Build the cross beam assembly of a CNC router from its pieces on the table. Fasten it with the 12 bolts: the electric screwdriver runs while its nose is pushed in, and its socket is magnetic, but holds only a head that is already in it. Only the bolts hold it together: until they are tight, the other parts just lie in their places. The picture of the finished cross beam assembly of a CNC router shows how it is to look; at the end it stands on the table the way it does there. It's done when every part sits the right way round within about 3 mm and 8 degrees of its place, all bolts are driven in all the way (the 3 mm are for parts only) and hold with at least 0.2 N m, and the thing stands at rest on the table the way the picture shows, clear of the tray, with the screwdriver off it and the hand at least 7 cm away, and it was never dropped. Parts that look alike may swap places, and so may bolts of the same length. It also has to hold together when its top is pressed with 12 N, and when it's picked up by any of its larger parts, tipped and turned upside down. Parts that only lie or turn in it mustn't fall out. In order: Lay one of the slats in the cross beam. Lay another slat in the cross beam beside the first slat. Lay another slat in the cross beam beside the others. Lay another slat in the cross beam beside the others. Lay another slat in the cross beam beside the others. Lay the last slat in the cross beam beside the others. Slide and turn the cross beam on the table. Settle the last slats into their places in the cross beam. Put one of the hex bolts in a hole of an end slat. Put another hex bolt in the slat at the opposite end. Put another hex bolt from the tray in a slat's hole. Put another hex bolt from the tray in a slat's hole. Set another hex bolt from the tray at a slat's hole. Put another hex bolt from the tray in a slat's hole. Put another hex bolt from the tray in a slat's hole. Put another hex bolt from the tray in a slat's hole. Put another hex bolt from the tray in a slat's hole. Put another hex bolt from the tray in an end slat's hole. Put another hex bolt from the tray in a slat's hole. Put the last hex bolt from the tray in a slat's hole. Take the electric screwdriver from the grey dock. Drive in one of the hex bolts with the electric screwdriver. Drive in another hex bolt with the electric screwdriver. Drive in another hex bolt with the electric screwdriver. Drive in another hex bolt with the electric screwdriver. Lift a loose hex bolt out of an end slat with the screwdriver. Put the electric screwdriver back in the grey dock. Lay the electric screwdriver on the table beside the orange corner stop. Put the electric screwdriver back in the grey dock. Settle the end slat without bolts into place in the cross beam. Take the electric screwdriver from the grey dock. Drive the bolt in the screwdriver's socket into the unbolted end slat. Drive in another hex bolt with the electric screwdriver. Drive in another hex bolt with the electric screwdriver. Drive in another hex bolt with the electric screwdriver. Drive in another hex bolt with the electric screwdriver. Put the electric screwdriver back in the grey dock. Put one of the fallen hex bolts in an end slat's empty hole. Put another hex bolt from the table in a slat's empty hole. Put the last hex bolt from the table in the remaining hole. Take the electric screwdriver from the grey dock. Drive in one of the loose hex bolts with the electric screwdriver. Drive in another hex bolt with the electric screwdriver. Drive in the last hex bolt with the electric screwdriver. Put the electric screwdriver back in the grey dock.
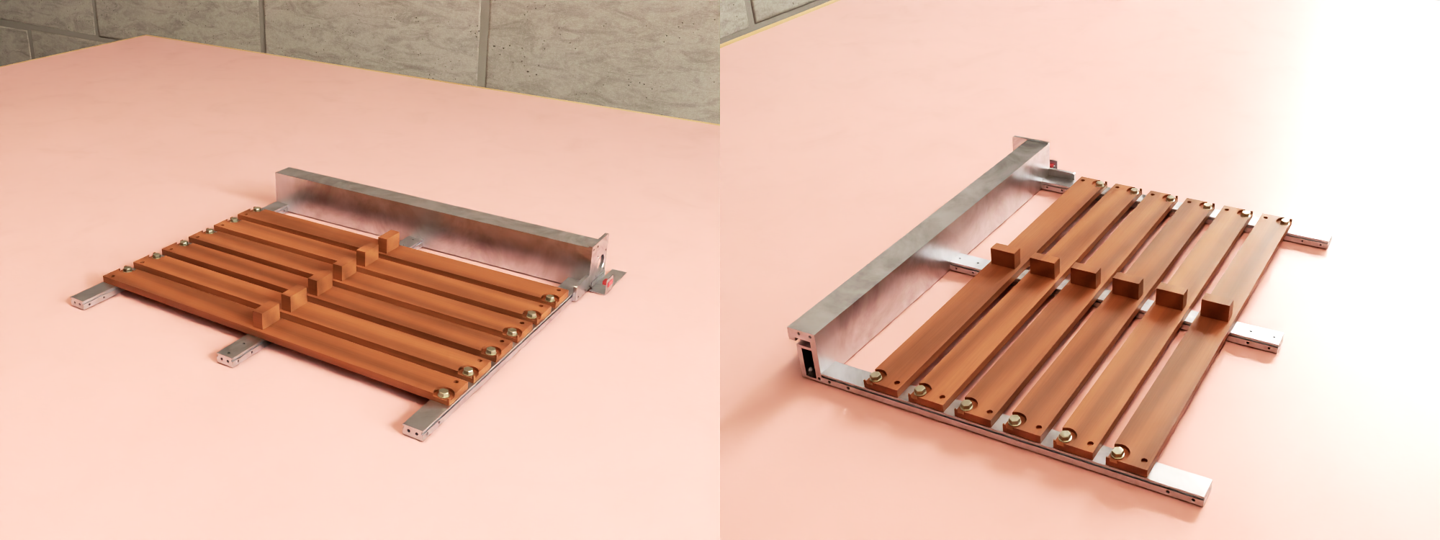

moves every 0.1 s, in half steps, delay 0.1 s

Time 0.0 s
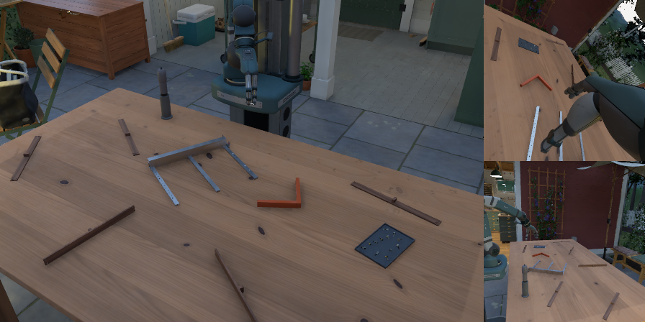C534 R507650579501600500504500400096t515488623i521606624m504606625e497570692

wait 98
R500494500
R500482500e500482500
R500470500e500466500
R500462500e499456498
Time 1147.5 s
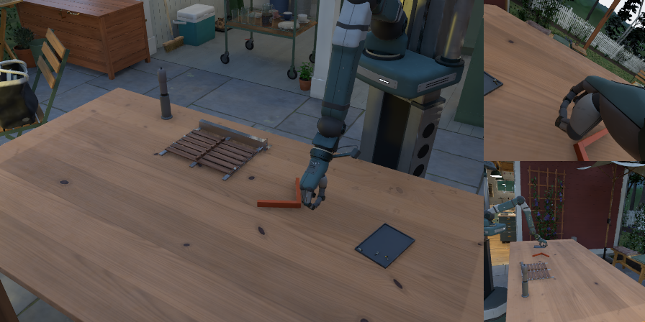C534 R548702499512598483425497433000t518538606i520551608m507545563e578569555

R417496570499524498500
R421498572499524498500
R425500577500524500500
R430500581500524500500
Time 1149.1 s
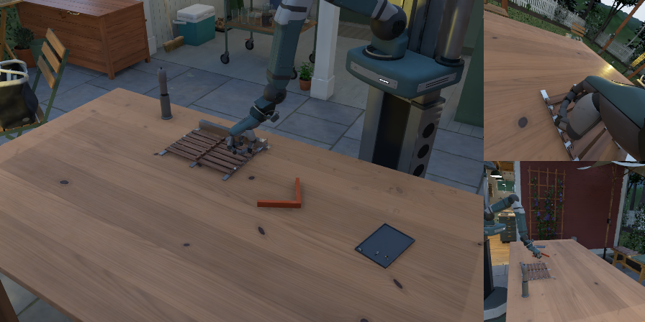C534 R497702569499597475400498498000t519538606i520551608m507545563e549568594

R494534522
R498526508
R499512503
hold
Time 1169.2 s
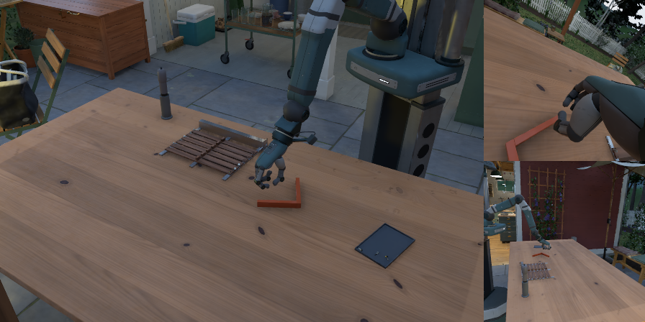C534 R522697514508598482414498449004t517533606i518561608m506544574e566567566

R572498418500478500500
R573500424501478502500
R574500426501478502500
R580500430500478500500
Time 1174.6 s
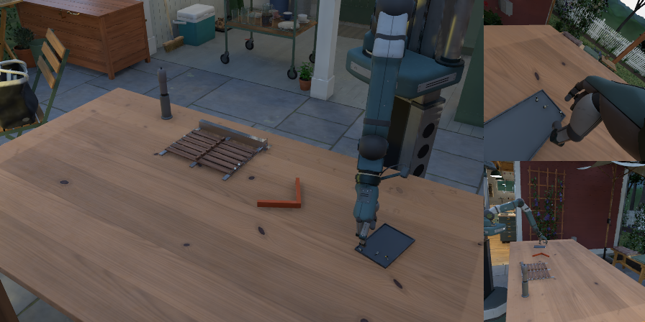C534 R584704471519598496449506414039t515513617i514590623m506544574e597576543

R540516510507496496500t501492504
R526520506502496499500
R514522504t500498500
R505518502t499498500
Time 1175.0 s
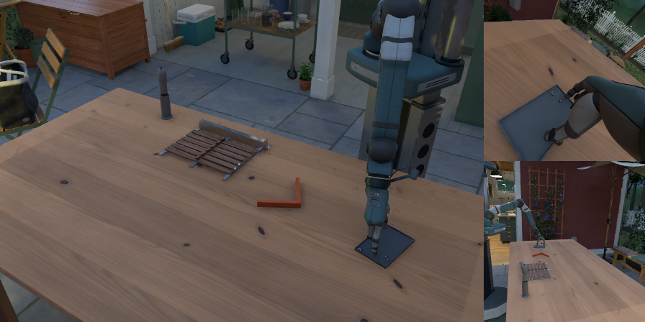C534 R591708473521598502452512413053t516501624i515594625m506544574e601577542

hold
R503500501
R505500502
R506500503
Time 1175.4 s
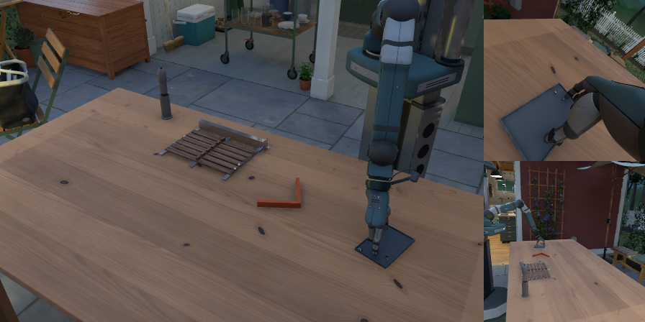C534 R592709473521598501452511413055t515499624i515594625m506544574e601578541

R506500506
R506500506500498500500
R505498504
R505498504
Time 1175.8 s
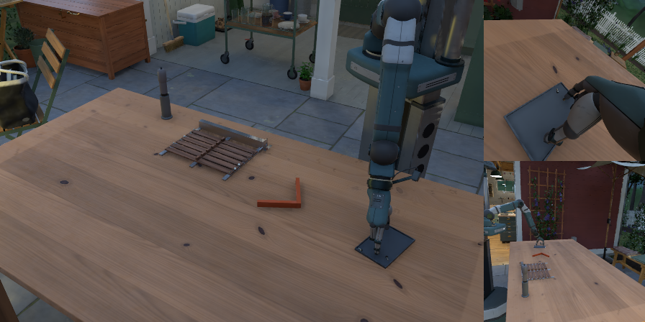C534 R593709474521598502453511413055t515499624i515594625m506544574e602578541

R506500506
R506500506
R505498504
R506498503
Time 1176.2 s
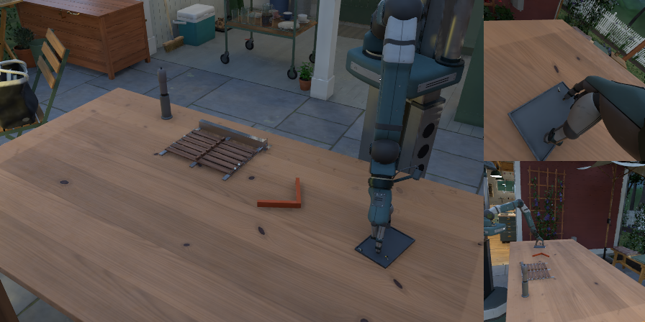C534 R594709475521598502453511412055t515499624i515594625m506544574e602577541

R506500503500498500500
R505500504
R505500504
R504498503
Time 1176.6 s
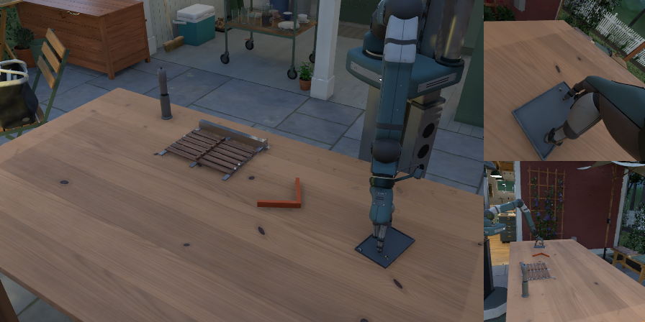C534 R595709476521598502454511412055t515499624i515594625m506544574e603577541

R501492502
R498488501
R497484499t500501500i500497500
R490486490496500502500t500507498i500489491
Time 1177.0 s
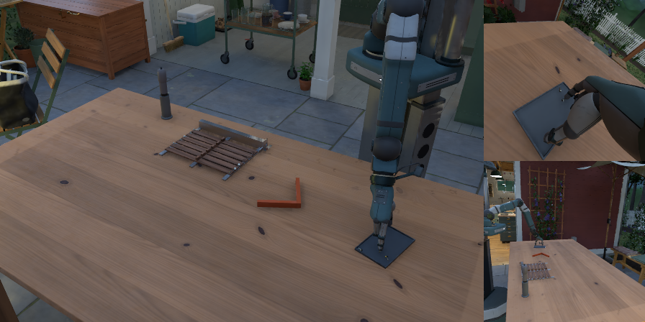C534 R595707476521598502454511412055t515499624i515594625m506544574e603575542

R477494478491500505500t500511491i500486485
R469502471488498507500t500513485i501488484
R466504471484498509500t500510485i501491491
R472508478488500507500t501511490i501490497
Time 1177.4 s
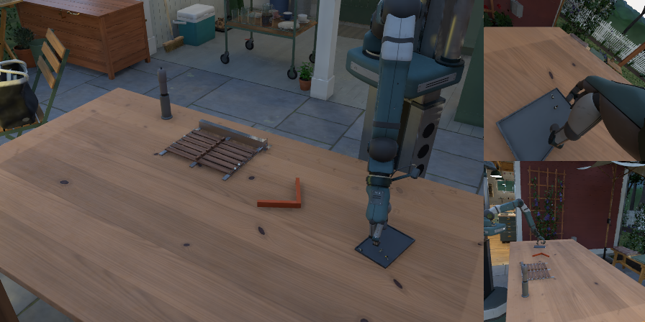C534 R590706471517598495454503411033t516513613i516577609m506544574e601576542

R480512484493500504500t501511495i501489499
R488512491496500502500t501509498i501488500
Rt501509500i500495500
Ri501495500
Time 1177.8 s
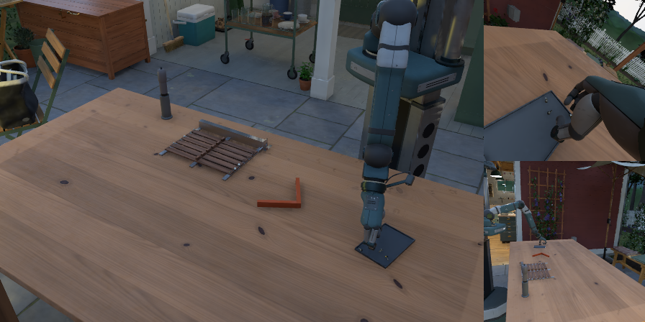C534 R587709468515598490454498411013t517526606i518564608m506544574e599580541

Rt501506500
Rt500496499i501497499
Rt500499498i501496498m500500498
Rt500502498i501494497m500500497
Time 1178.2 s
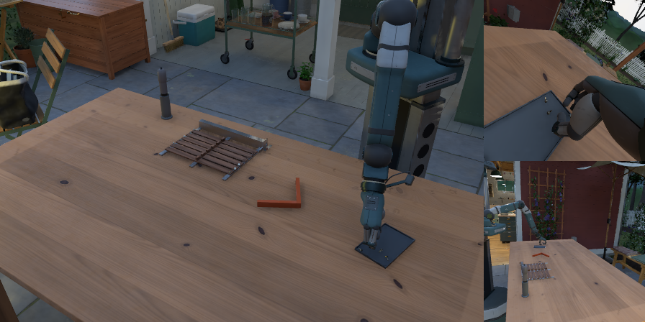C534 R586709468515598490454498411009t517528606i518561607m506544574e599580541

Rt500504499m500500497
Rt500503499i500498499m500500497
Rt501502500m500500497
Rt500501502i499505503m500500502
Rt500501502m500500502
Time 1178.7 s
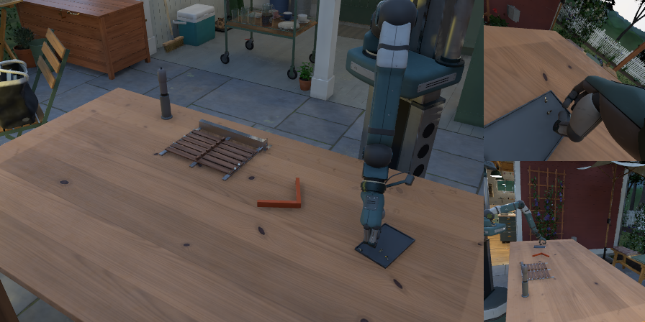C534 R586709468515598490454498411003t518532605i519556605m506544570e599580541

Ri499504502m500500502
Rm500500502
hold
Rm500500502
hold
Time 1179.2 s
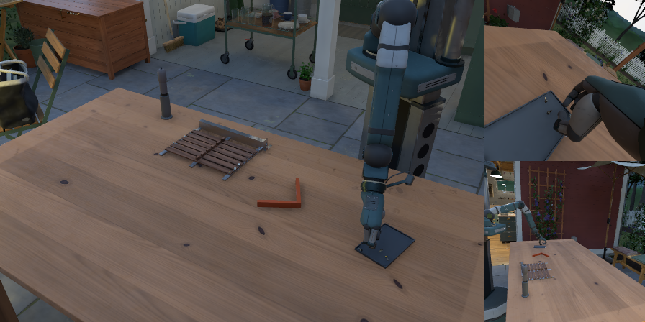C534 R586709468515598490454498411004t518533607i518561608m506543574e599580541

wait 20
R502498504502500499500t499492500i499508500
R509494513505502497500t498482504i497518503
R518492525511502494500t498482511i497526515
R524488532516504491500t498478516i498525516
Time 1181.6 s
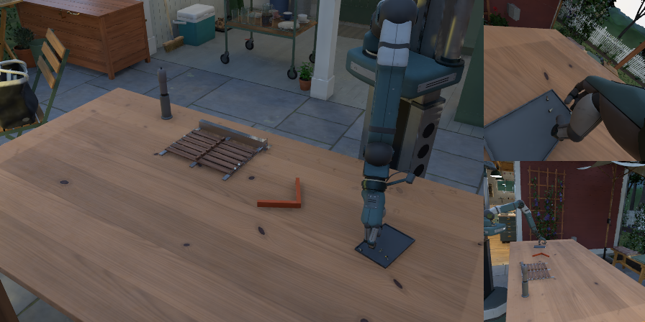C534 R588708470516598493453501412022t516521609i516574611m506544574e600579541

R527492538518504491500t502482513
R525500534t500487506
R519508526504498498500
R510514515t500498500
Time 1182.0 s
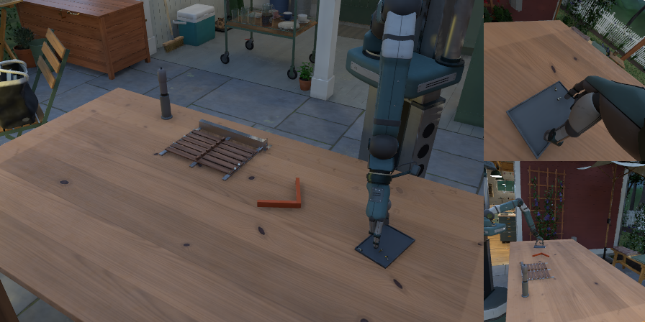C534 R593707478521598501452511413053t516500624i515594625m506544574e602574542

R504516507t499499500
hold
R500502500
R502500499
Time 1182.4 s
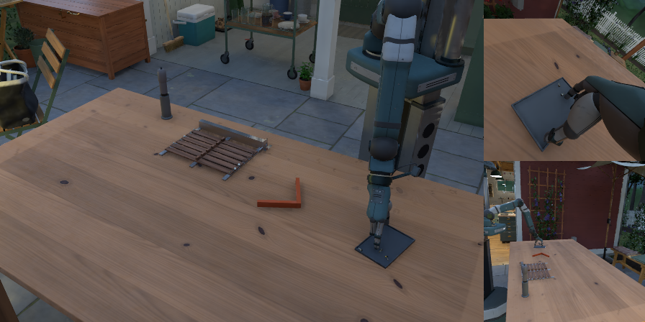C534 R594709479521598502453512413055t515499624i515594625m506544574e602576542

R504500498
R505500497
R505500497500498500500
R505500497
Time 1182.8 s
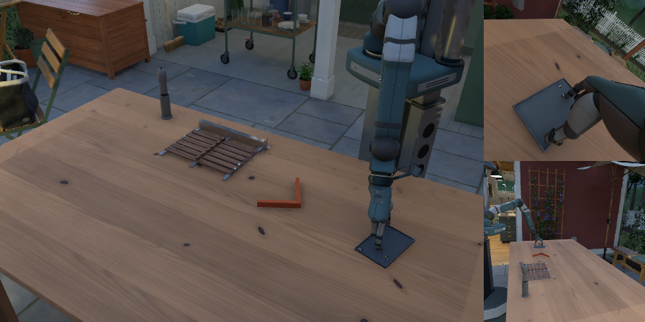C534 R595710479521598502453512412055t515499624i515594625m506544574e602576542

R506500499
R506498499
R505498497500498500500
R506500494
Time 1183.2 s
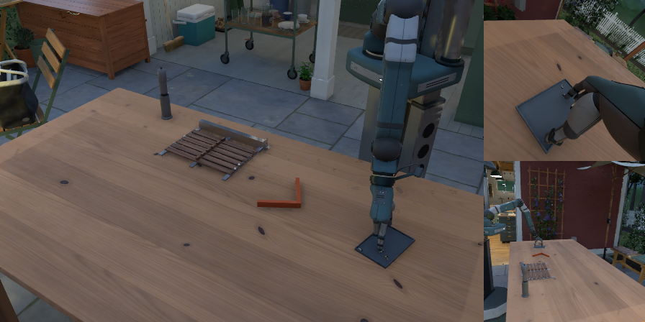C534 R596709478521598502454512412055t515499624i515594625m506544574e603576542

R506500494
R504500495
R503498496
R500494500
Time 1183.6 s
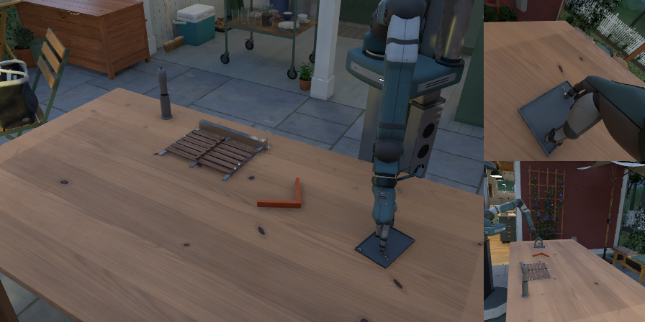C534 R597709477521598502455512412055t515499624i515594625m506544574e604576541

R497488504
R497484504
R494484497499498503500t500505499i500493496
R481492478495492507500t501510494i501486486
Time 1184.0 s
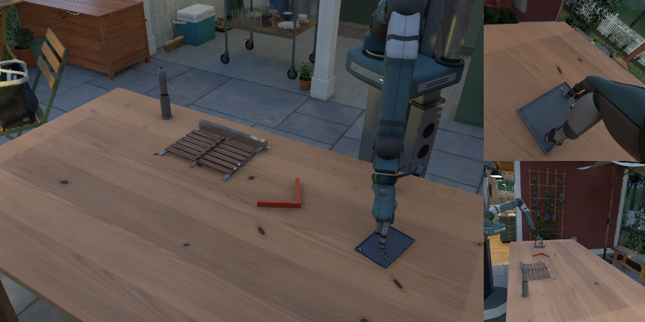C534 R597707477521598502455511412054t515499624i515594625m506544574e604574542

R468500462491486514500t500513486i501486483
R463502456490482519500t500511484i501490488
R467502459490482519500t501510488i501490495
R471508468493490513500t501512494i501490499
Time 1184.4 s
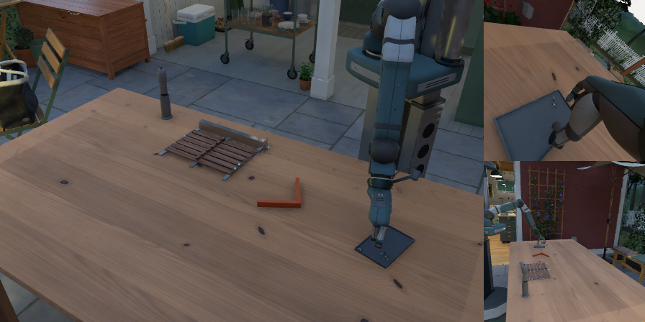C534 R590707469510599498464502407030t516515610i516576608m506544574e602577541

R478512480t501510498i501488500
R488508491t501510499i501495500
R496502497498500501500i501495500
Rt501505500i501496500
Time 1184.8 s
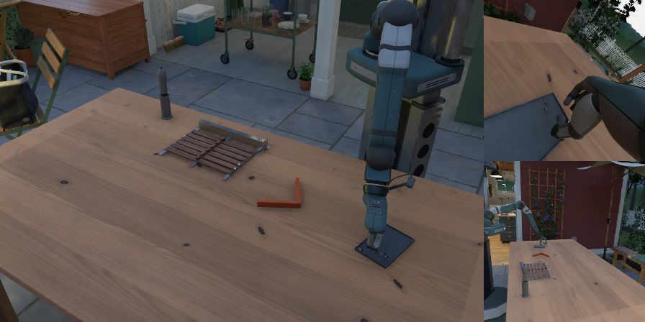C534 R586708465506600496467498406012t517527606i518565608m506544574e600581540

Rt500499500i500498499
Rt500498499i501496498m500500499
Rt500501498i501494497m500500497
Rt500503498i501494498
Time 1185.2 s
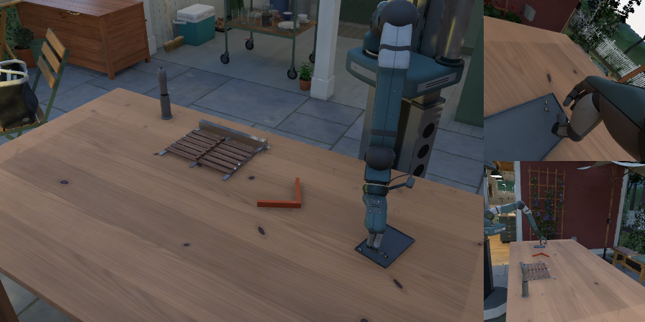C534 R586708465506600496467498406009t517528606i519560607m507544573e600581540

Rt500504499m500500497
Rt500503500i500499500m500500497
Rt500499502i499505503m500500503
Rt500500502m500499504
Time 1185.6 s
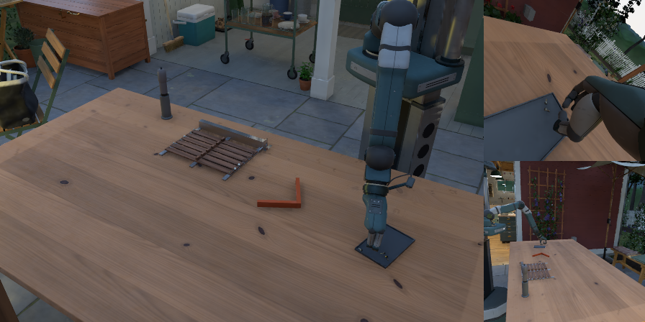C534 R586708465506600496467498406002t517533605i519556605m507544569e600581540

hold
Rm500500502
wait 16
Rt500501500
R508508498498498501500
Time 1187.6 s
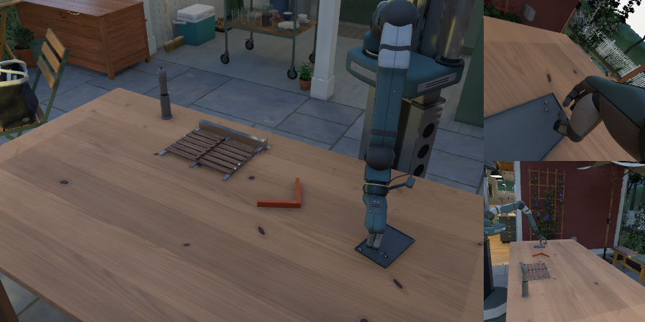C534 R586708465506600496467498406004t517533607i518561608m507543574e600581540

R518518495498496501500
R520526494498496501500
R518528495498496501500
R510526497
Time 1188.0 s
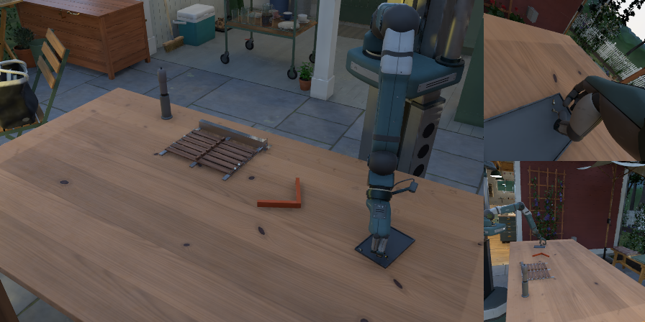C534 R589713464506600495469497405003t517533607i518561608m507543575e601584539

R504520500
R503512501
hold
hold
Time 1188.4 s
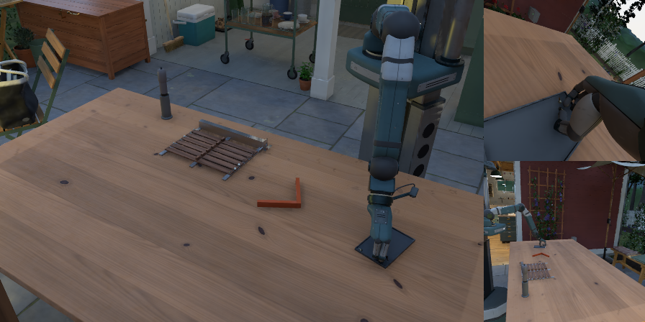C534 R590716464506600494470496405003t517534606i518561608m507543575e602588538

Rt500504500i500495500
hold
Ri501495500
Ri501495500
Ri500495500
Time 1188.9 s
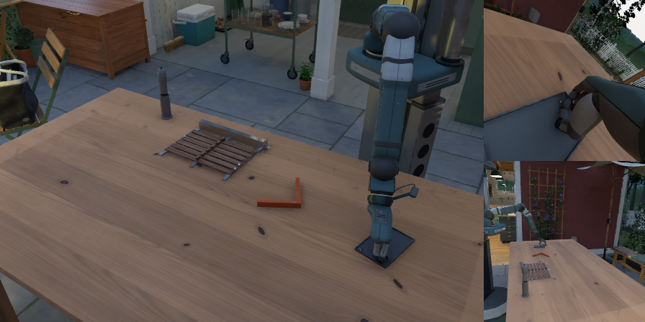C534 R590716464506600494470496405000t517537606i519556608m507543575e602588538

Rt500501501i500496500
Rt500502500
Rt500504500
Rt501501499i501498499m500500499
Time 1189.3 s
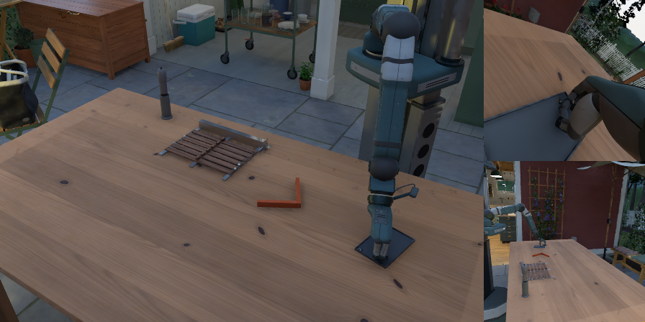C534 R590716464506600494470496405000t517538606i519552608m507543575e602588538

Rt501502498i501496498m500500497
Rt501503498i501495497
Rt501505498i501494497m500500497
Rm500500497
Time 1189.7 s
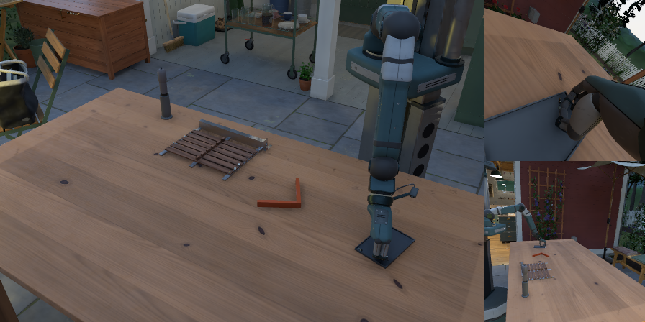C534 R590716464506600494470496405000t518538606i520551608m507543572e602588538

Rm500500497
Rm500500497
Rm500500497
Rm500500497
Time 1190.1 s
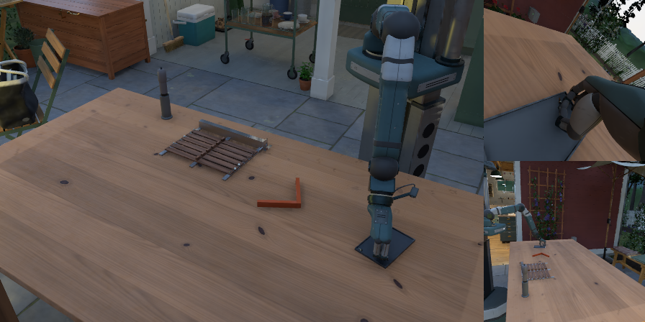C534 R590716464506600494470496405000t518539606i520551608m507543568e602588538

R500498500m500500497
R500494500m500500497
R500490500m500501498
R500486500
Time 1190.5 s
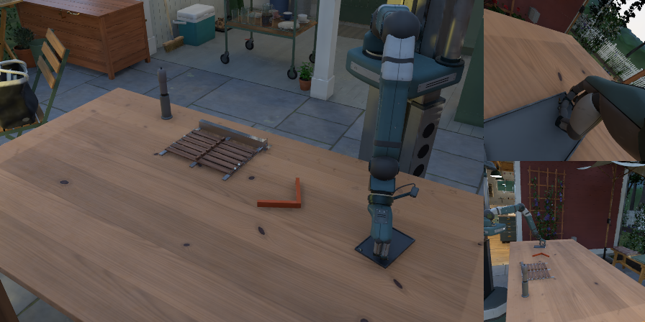C534 R591715464506600494470496405000t518539606i520551608m507543564e602587538

R501484502m500501499
R501490502m500501499
R500496500
hold
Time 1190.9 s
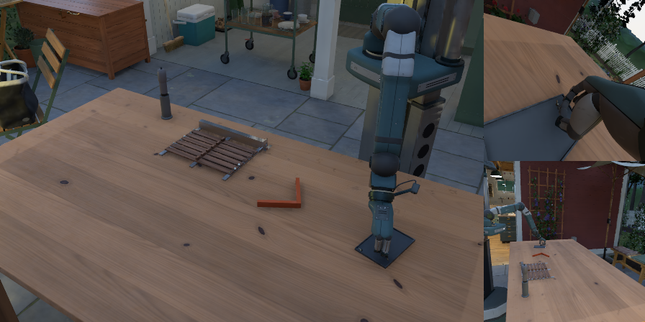C534 R591713464506600494470496405000t518539606i520551608m507545563e602585539

hold
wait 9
R500488500
R498466501
R482452501499504498500
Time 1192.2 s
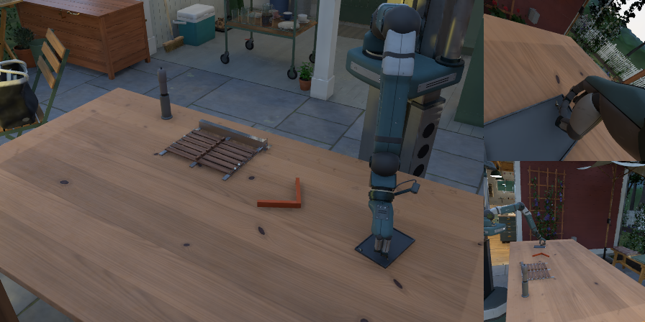C534 R591712464506600494470496405000t518539606i520551608m507545563e602585539

R456448503499510498500i500495496
R429460507499516498500
R406480512499520498500
R397494515499522498500
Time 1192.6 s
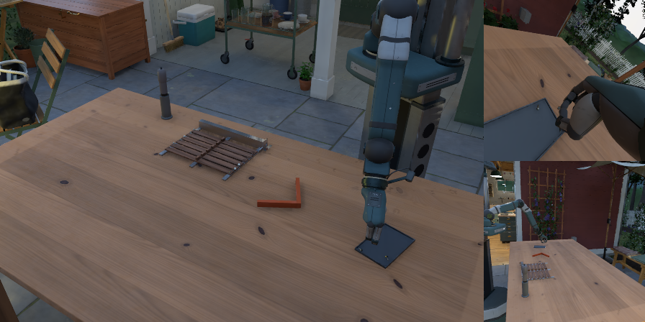C534 R579701465506600493461496408000t518539606i519551608m507545563e596577543

R394498518499522498500
R392498524499522498500
R393498528499522498500
R396498531499522498500
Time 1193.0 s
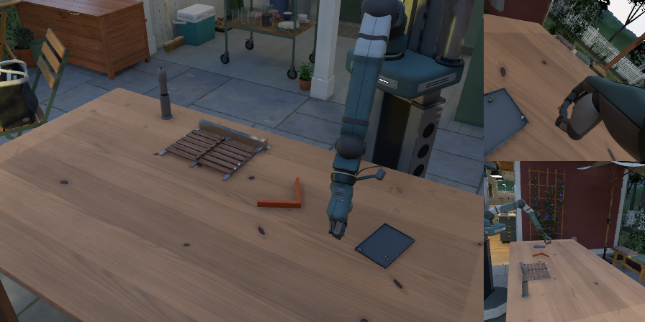C534 R560701468507599491448496414000t518539606i519551608m507545563e588578546

R401500535498522496500
R404500541496522497500t501504498i501495497
R401500544497522499500t501502499i501497498m500500501
R399502548499522498500m500499502
